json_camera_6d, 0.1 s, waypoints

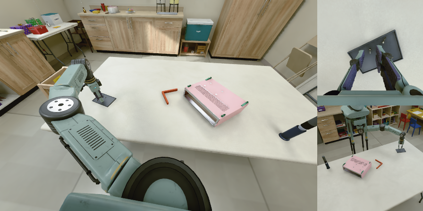R -412 -52 750, 0 66 75, -64 -58 51, 29. Base. Camera 574, 0 -66 -75
{"arm": {"position": [-0.412, -0.052, 0.750], "rotation": [-0.771, 0.480, -0.419, -0.637, -0.580, 0.508], "gripper": 0.029}, "base": [0.000, 0.000, 0.000]}

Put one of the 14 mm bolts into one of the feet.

{"arm": {"position": [-0.412, -0.049, 0.753], "rotation": [-0.774, 0.476, -0.417, -0.633, -0.582, 0.511], "gripper": 0.020}, "base": [0.000, 0.000, 0.000]}
